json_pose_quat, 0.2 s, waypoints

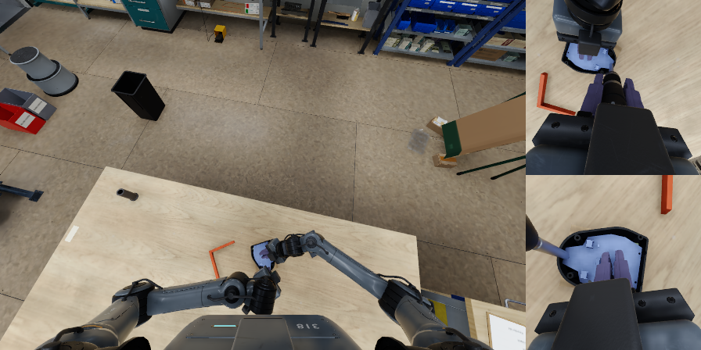R 166 -4 52, -18 61 -78, 79 56 25, 8. L 97 -28 188, 10 -14 -99, -82 -57 -1, 32. Base. Head 0 69. Camera 216 0 970, 36 0 -93, 0 -100 0
{"right": {"position": [0.166, -0.004, 0.052], "rotation": [0.221, -0.397, -0.854, -0.252], "gripper": 0.008}, "left": {"position": [0.097, -0.028, 0.188], "rotation": [0.038, 0.882, -0.464, 0.078], "gripper": 0.032}, "base": [0.000, 0.000, 0.000], "head": [0.001, 1.200]}

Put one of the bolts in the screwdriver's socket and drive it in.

{"right": {"position": [0.166, -0.003, 0.049], "rotation": [0.219, -0.397, -0.855, -0.252], "gripper": 0.009}, "left": {"position": [0.099, -0.028, 0.186], "rotation": [0.039, 0.880, -0.468, 0.079], "gripper": 0.000}}
